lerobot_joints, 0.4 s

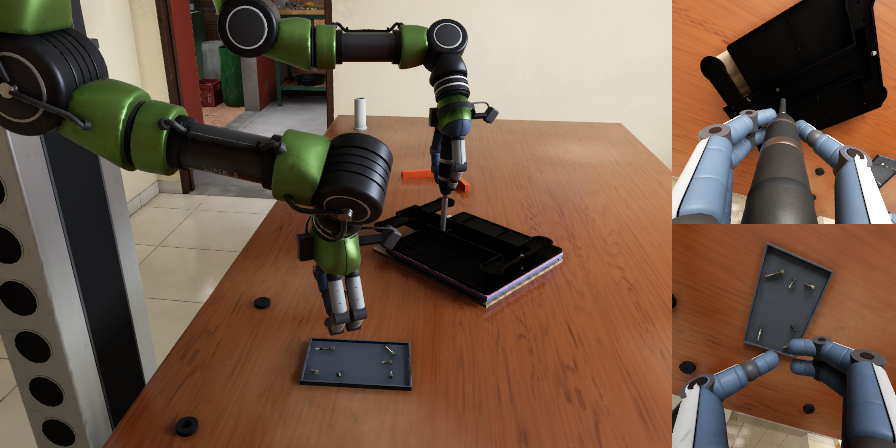R joints -2 -5 84 35 -99 62, 384 -147 80, 0 0 -100, 50 -87 0, 10, tips 0 -14 129, 12 13 131, -12 13 131. L joints 11 7 82 40 -84 96, 524 236 146, 0 0 -100, 34 -94 0, 20, tips 0 19 145, 12 -17 146, -12 -19 146. Torso joints 798. Base. Camera 504 -751 511, -17 89 -42, 98 18 -2
{"right_j1.pos": -2.0, "right_j2.pos": -4.5, "right_j3.pos": 84.1, "right_j4.pos": 35.2, "right_j5.pos": -98.9, "right_j6.pos": 61.6, "right_grip.pos": 8, "right_thumb_x.pos": 0.0, "right_thumb_y.pos": -13.8, "right_thumb_z.pos": 129.5, "right_index_x.pos": 11.5, "right_index_y.pos": 12.8, "right_index_z.pos": 130.9, "right_middle_x.pos": -11.5, "right_middle_y.pos": 12.9, "right_middle_z.pos": 131.0, "left_j1.pos": 11.2, "left_j2.pos": 7.4, "left_j3.pos": 81.6, "left_j4.pos": 40.0, "left_j5.pos": -83.6, "left_j6.pos": 95.9, "left_grip.pos": 16, "left_thumb_x.pos": 0.0, "left_thumb_y.pos": 18.8, "left_thumb_z.pos": 144.6, "left_index_x.pos": 11.5, "left_index_y.pos": -16.8, "left_index_z.pos": 145.6, "left_middle_x.pos": -11.5, "left_middle_y.pos": -19.3, "left_middle_z.pos": 145.6, "t1.pos": 797.8, "forward.pos": 0.0, "left.pos": 0.0, "turn_left.pos": 0.0}

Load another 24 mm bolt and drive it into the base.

{"right_j1.pos": -2.0, "right_j2.pos": -4.5, "right_j3.pos": 84.1, "right_j4.pos": 35.2, "right_j5.pos": -98.9, "right_j6.pos": 61.6, "right_grip.pos": 8, "right_thumb_x.pos": 0.0, "right_thumb_y.pos": -13.9, "right_thumb_z.pos": 129.4, "right_index_x.pos": 11.5, "right_index_y.pos": 12.9, "right_index_z.pos": 130.9, "right_middle_x.pos": -11.5, "right_middle_y.pos": 13.1, "right_middle_z.pos": 130.9, "left_j1.pos": 11.3, "left_j2.pos": 7.3, "left_j3.pos": 81.2, "left_j4.pos": 40.2, "left_j5.pos": -83.2, "left_j6.pos": 95.4, "left_grip.pos": 4, "left_thumb_x.pos": 0.0, "left_thumb_y.pos": -12.2, "left_thumb_z.pos": 127.6, "left_index_x.pos": 11.5, "left_index_y.pos": 4.4, "left_index_z.pos": 136.6, "left_middle_x.pos": -11.5, "left_middle_y.pos": 7.2, "left_middle_z.pos": 133.6, "t1.pos": 797.5, "forward.pos": 0.0, "left.pos": -0.1, "turn_left.pos": 0.0}
